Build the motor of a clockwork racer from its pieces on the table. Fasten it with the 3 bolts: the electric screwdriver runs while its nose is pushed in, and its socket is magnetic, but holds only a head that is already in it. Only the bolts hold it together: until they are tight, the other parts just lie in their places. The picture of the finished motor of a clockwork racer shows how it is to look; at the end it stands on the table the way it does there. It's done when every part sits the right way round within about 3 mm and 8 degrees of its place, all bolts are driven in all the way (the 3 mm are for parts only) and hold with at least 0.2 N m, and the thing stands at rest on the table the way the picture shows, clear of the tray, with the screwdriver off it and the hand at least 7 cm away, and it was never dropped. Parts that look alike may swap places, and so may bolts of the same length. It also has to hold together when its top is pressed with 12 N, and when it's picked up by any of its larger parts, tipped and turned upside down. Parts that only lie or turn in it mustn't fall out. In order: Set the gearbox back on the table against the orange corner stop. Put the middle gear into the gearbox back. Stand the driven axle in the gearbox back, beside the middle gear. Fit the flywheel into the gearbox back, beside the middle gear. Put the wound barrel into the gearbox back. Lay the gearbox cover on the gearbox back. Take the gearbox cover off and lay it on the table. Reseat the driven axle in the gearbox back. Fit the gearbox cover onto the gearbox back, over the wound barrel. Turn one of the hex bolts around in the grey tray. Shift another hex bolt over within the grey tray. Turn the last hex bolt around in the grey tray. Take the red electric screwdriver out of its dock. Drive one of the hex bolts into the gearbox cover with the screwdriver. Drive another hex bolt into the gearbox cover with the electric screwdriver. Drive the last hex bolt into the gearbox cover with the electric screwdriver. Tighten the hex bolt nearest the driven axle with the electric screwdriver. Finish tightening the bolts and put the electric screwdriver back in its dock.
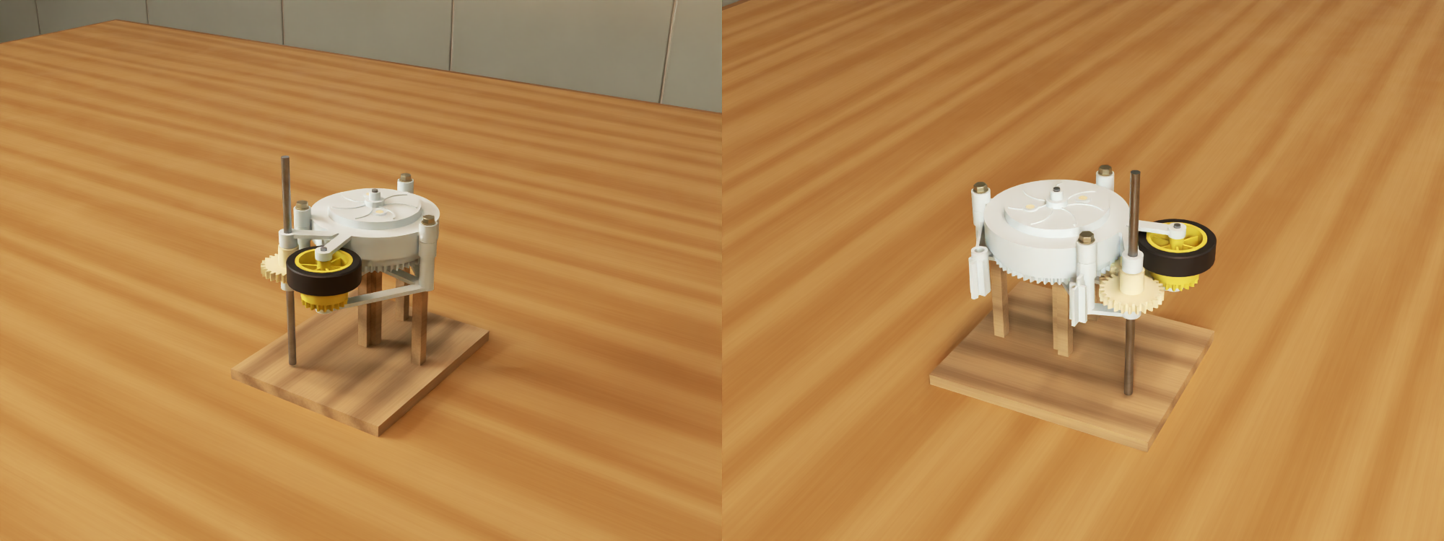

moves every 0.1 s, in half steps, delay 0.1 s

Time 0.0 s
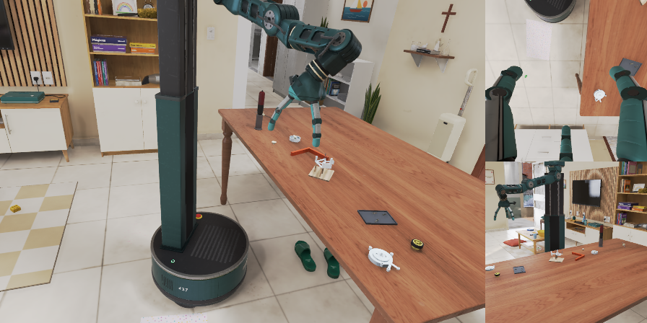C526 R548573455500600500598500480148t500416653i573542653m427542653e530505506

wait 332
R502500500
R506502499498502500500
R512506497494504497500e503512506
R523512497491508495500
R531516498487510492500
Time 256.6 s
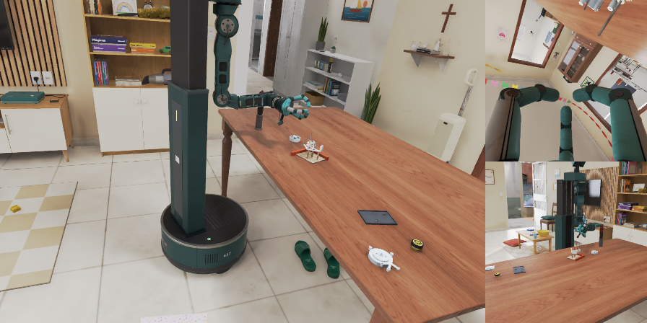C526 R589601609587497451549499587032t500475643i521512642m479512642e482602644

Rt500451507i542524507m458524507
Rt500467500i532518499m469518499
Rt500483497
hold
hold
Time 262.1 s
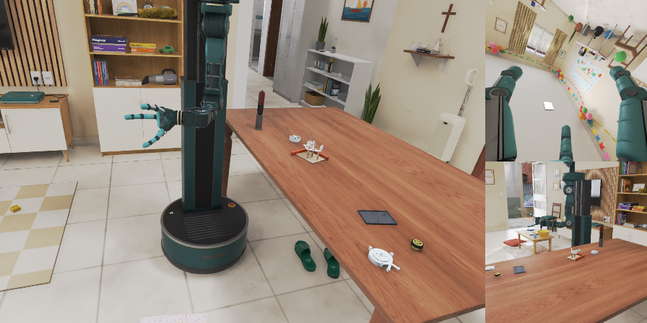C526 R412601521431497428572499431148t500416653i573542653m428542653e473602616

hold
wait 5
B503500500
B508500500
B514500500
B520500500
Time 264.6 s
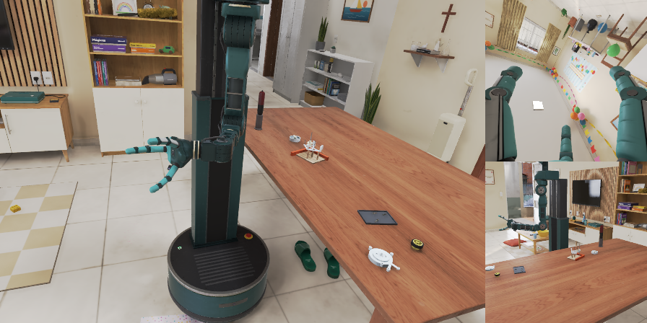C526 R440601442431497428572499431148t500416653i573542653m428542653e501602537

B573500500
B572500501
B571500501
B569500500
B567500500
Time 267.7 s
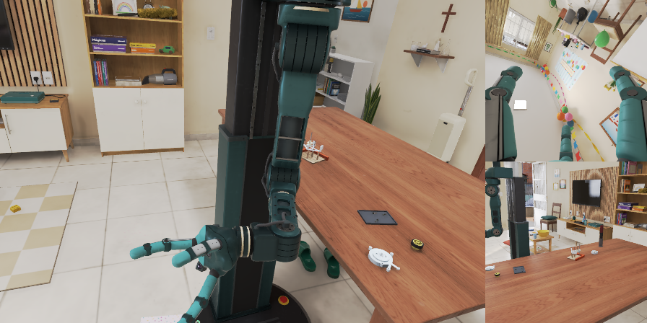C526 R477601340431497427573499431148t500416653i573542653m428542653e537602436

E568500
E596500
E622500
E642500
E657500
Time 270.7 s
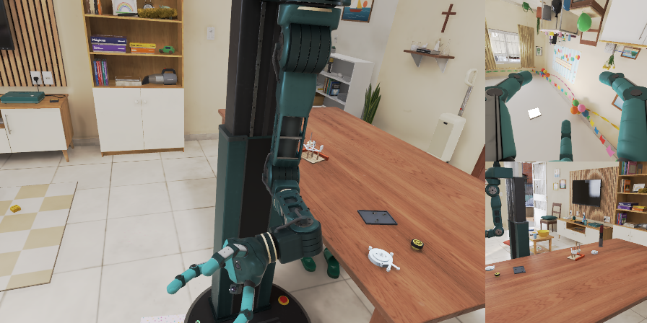C526 R495605335441496419575460447116t500432653i557533653m443533653e536602438

R595522489474484452500t500507500i490494500m509495500
R595522493478486452500t500508500i490494500m510494500
R597520495480488452500t500508500i490494500m510494500
R596520499484488453500t500508500i490494500m510494500
R596522503489490455500t500508500i490494500m510494500
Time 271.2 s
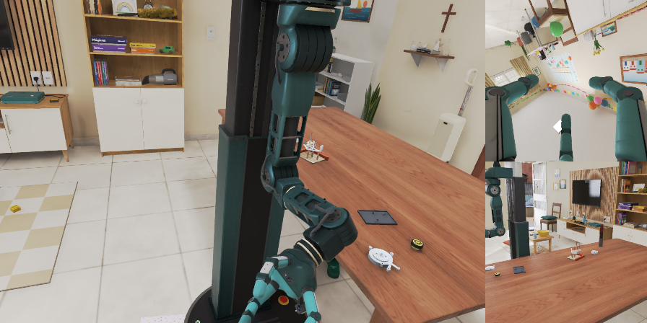C526 R522611333451501413552420470086t500443653i542524653m458524653e534602439

R596522509493492455500t500509500i490494500m511494500
R595522511495492456500t500510500i490494500m510494500
R597524516497494456500t500512500i495497500m505497500
R595524519501496458500t500512500i496498500m504498500
R594520523503496460500t500512500
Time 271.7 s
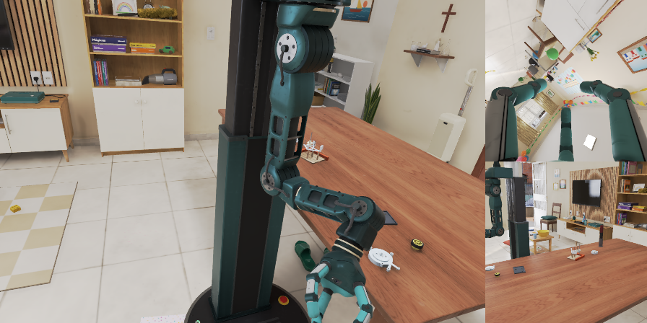C526 R546618336458513410520405477058t500456653i530517653m470517653e535602436

R592520525505496460500t500502499i494497498m506496498
R592520529509496463500t500505498i490494497m510494497
R592520533511496465500t500502500i501500500m499500500
R589520537515496467500
R587518539517498467500
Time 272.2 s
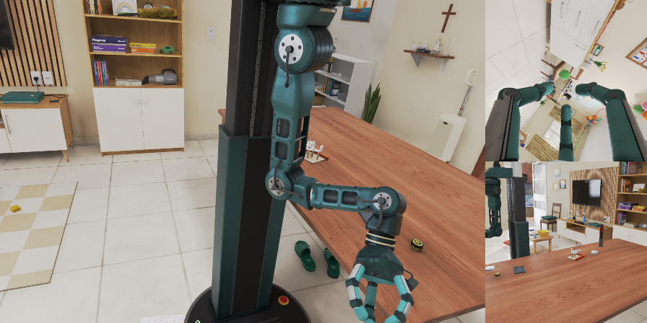C526 R574625345469534411484406470042t500467652i524514651m476514651e538602433

R587518543516498469500
R585518547518498471500
R580516550520498473500
R578514552522498476500
R578514554524498478500
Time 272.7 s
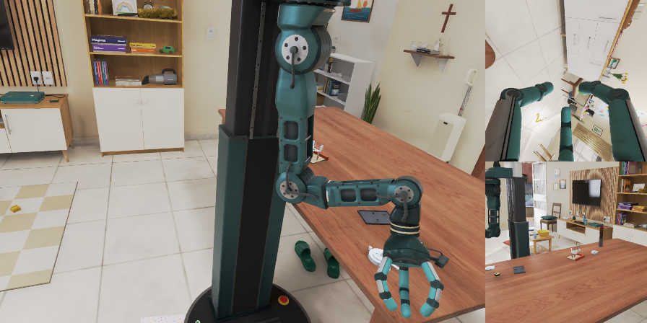C526 R597630359482555419460420454048t500467652i528516652m472516652e544602429

R576512558526498480500
R573512562525498482500
R571510564525498482500
R567508567527498484500
R563508571529498486500
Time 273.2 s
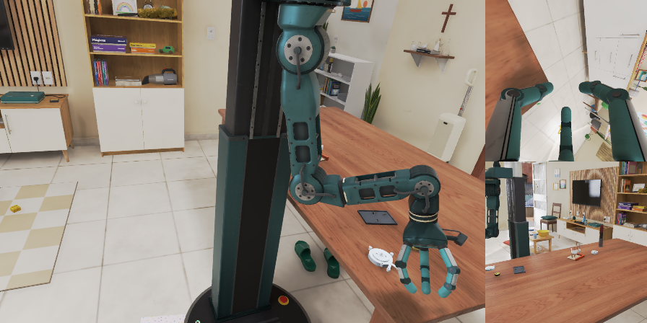C526 R618634376495575434449441438048t500468652i528516652m472516652e553601427

R561508573529496488500
R561506573529496490500
R558504577531496494500
R554502580530496496500
R550498584532496497500
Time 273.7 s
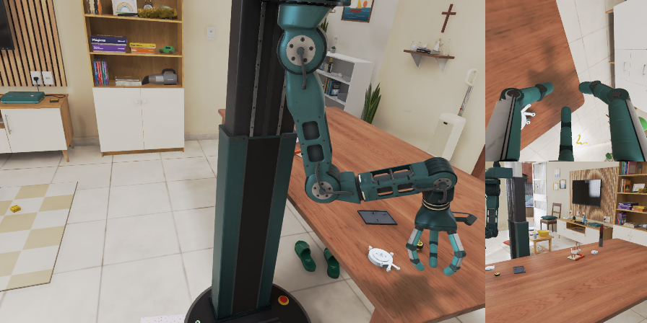C526 R633636395502589454447462424048t500468652i528516652m472516652e562598426

R546496584532494498500
R541494585532494500500
R539492587532494502500
R533492587530492504500
R528494582528492504500
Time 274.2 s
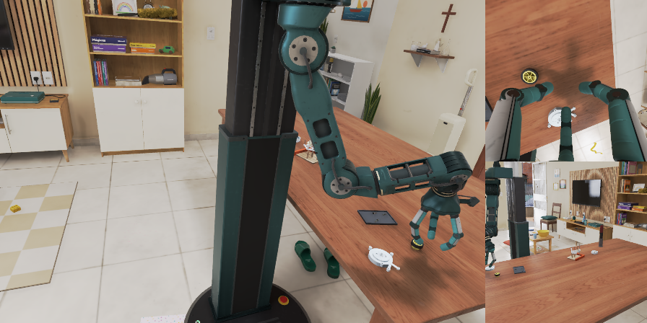C526 R646635422503599485451488413048t500468652i528516652m472516652e572594427

R521504566524494506500
R512516547518496505500
R506524525
R501526508
R498516502
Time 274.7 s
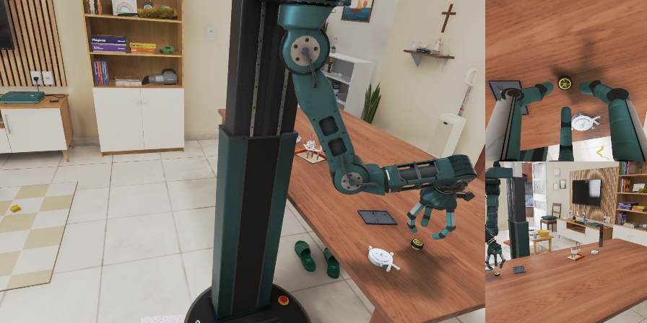C526 R650638436499600500455500411048t500468652i528516652m472516652e578591429

R498506500
hold
hold
hold
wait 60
R502498494496494498500
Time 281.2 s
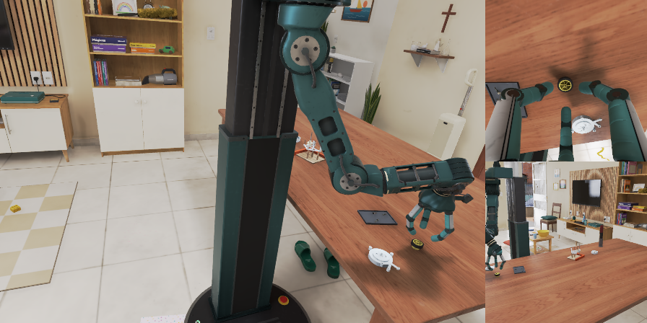C526 R650640436500600500455500411048t500468652i528516652m472516652e578592429

R509498489490486493500
R516498481481476488500
R520500475473466486500
R524500472469458486500
R526498472467452485500
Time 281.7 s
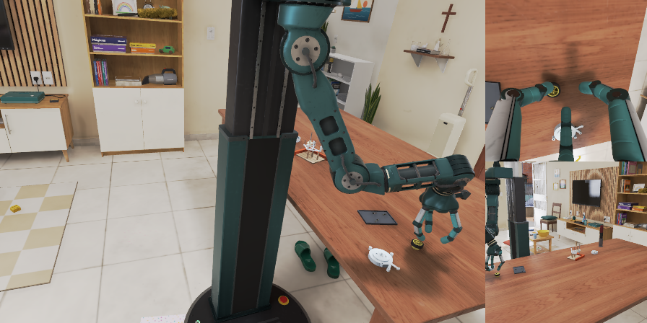C526 R654639431511598485475488404048t500468652i528516652m472516652e578591429

R526494476467448485500
R526494480469448490500
R525494486471448492500
R525494490470446494500
R523492494470444494500
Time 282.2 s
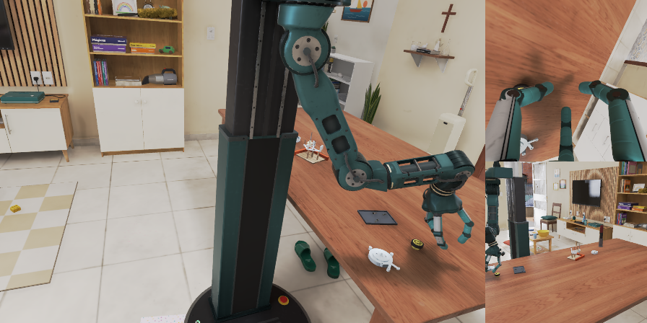C526 R662638425534589468519460410048t500468652i528516652m472516652e581590431

R520492498472444496500
R518494503474444500500
R517496507476444500500
R517498511476444502500
R513500513476444504500
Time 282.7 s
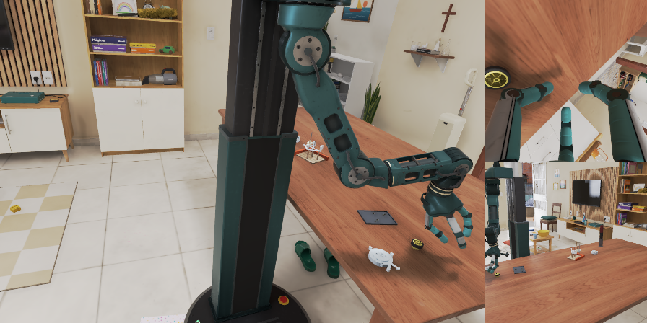C526 R668636425553580470558441444048t500468652i528516652m472516652e582589433

R511500517477442506500
R507502519479442506500
R504504520479442508500
R500506522479442510500
R498508522481442513500
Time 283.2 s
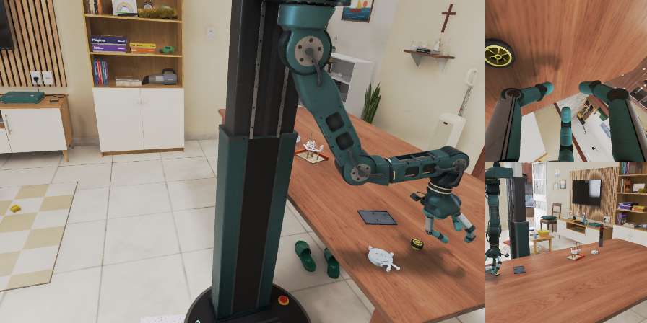C526 R670637430560578484578438491048t500468652i528516652m472516652e584588435

R496510522481444513500
R490510519481444515500
R486512519481444517500
R483512517482444519500
R481514515482444521500
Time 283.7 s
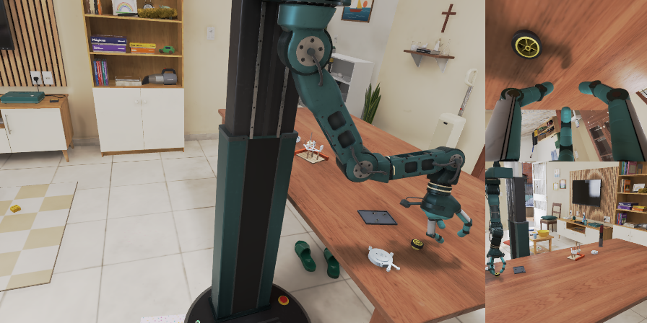C526 R668640437552586502574454549048t500468652i528516652m472516652e585587438

R477514512482444523500
R473514508482446525500
R468512503482448527500
R464512501482448529500
R462510497482452531500
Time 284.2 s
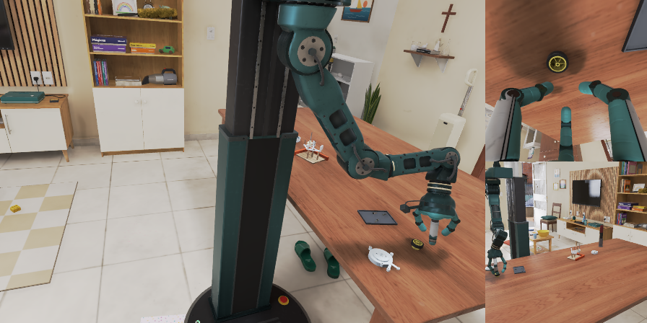C526 R660644439527596508546480587048t500468652i528516652m472516652e587586440

R462508493484456531500
R469512492488464527500
R475520492490474521500
R484526495493484513500
R494528498496492506500
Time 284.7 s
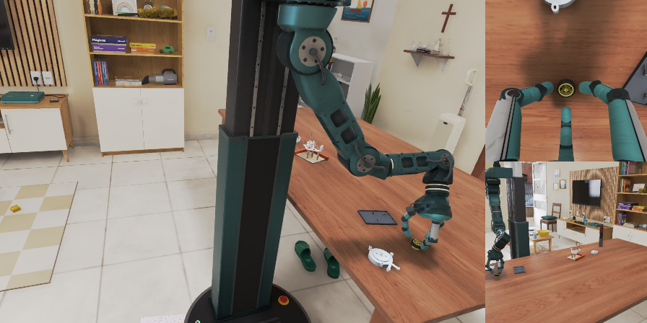C526 R651647437502600502517498598048t500468652i528516652m472516652e588585443

R498520500
hold
Rt500505500i496498500m504498500
R500500500
Rt500505500i496498500m504497500
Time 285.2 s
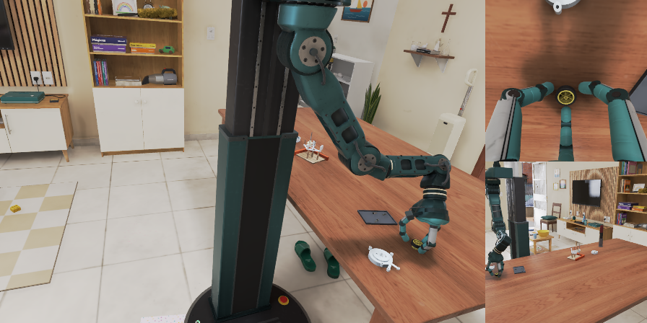C526 R650651437500600500514500599045t500470652i527516652m473516653e588584443

Rt500503499i497498499m504498499
Rt500510496i488493495m512493495
Rt500516494i480489491m520489491
hold
Rt500518491i477487487m522487487
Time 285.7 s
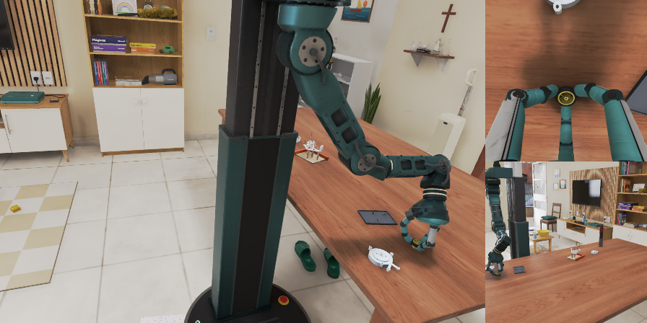C526 R650652437500600500514500599029t500477651i520512651m481511651e588584443

Rt500518491
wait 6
Rm521488488
R500496500
R498486500
R498478500
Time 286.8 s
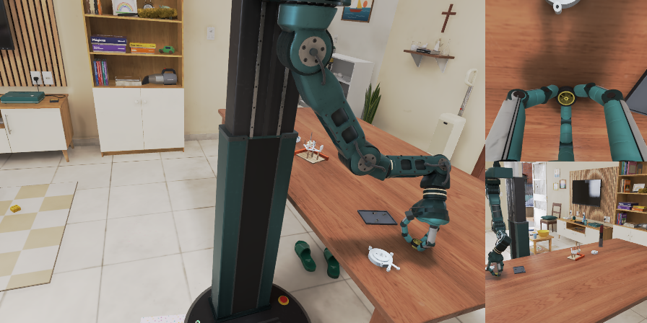C526 R650652437500600500514500599029t500477651i520512651m481511650e588584443

R500476500
R500476500
R500472500
R500476500
hold
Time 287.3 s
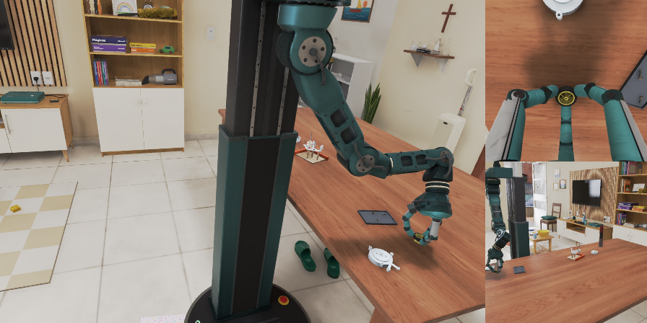C526 R650645437500600500514500599029t500477651i520512651m481511650e587585443

hold
hold
hold
hold
B497500500
B490500500
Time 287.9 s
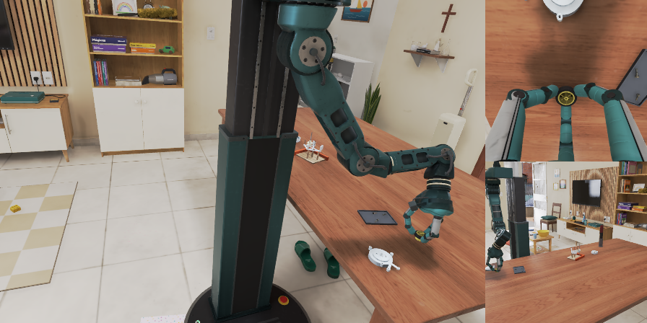C526 R650643437500600500514500599029t500477651i520512650m481511650e588585443

B481500500
B472500500
B464500500
B456500500
B450500500
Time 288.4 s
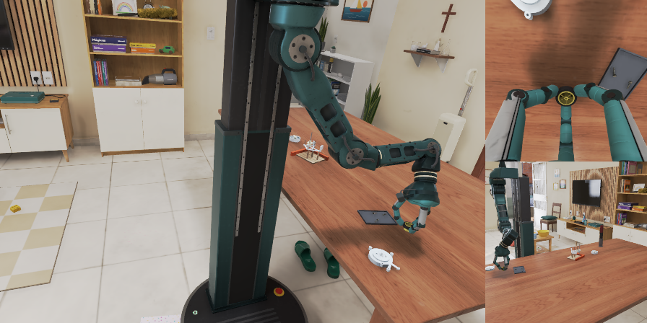C526 R645643450500600500514500599029t500477651i520512650m481511650e584585454

B444500500
B440500500
B435500500
B433500500
B431500500
